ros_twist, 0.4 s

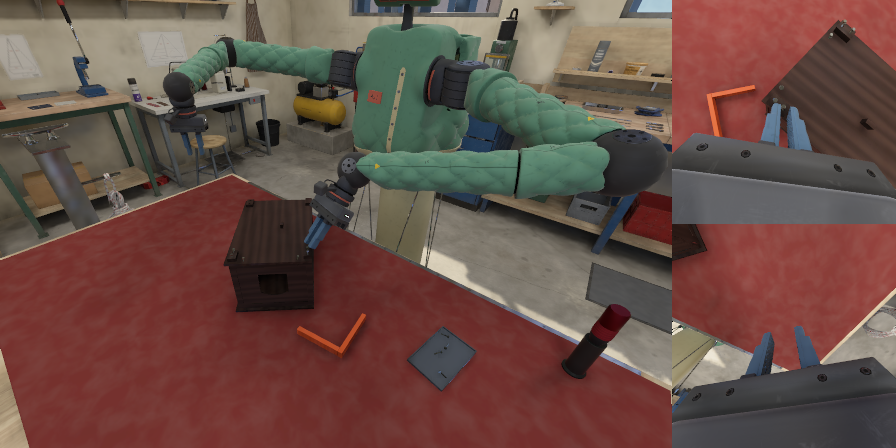R 676 -435 1042, 0 0 -100, 70 -71 0, 30. L 713 164 965, 60 -17 -78, -27 -96 0, 11. Base. Camera 1141 603 1434, -63 -53 -56, -65 76 1

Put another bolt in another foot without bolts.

right_twist: {linear: {x: 0.000, y: 0.000, z: 0.000}, angular: {x: 0.00, y: 0.00, z: 0.00}}
right_gripper: {position: 0.030}
left_twist: {linear: {x: -0.017, y: 0.093, z: 0.013}, angular: {x: 0.04, y: 0.35, z: 0.02}}
left_gripper: {position: 0.011}
cmd_vel: {linear: {x: 0.000, y: 0.000}, angular: {z: 0.000}}
